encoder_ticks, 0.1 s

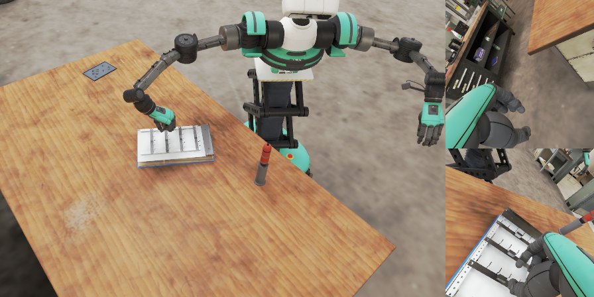R joints 101 76 -96 44 126 -105 -121, 415 -590 103, 0 0 -100, -3 100 0, 9, tips 15 30 124, 15 64 125, 7 43 74, -10 40 66, -21 39 60. L joints 75 77 -51 98 79 -66 -4, 576 407 184, 6 15 -99, -94 35 -1, 30, tips 16 -36 125, 20 -75 128, 4 -87 126, -13 -93 122, -28 -94 107. Torso joints 178. Base. Camera 1447 -525 1115, -67 11 -74, 10 99 6
3199,2909,953,2550,3485,854,676,9,15,30,124,15,64,125,7,43,74,-10,40,66,-21,39,60,2899,2920,1472,3158,2944,1302,1997,30,16,-36,125,20,-75,128,4,-87,126,-13,-93,122,-28,-94,107,178,0,0,2048

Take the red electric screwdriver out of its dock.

3206,2917,959,2570,3485,861,707,10,15,30,124,15,64,125,7,44,74,-10,40,66,-21,38,59,2912,2885,1479,3216,2937,1280,1935,63,15,-5,124,21,-88,125,4,-89,125,-13,-89,122,-28,-90,108,178,0,0,2048
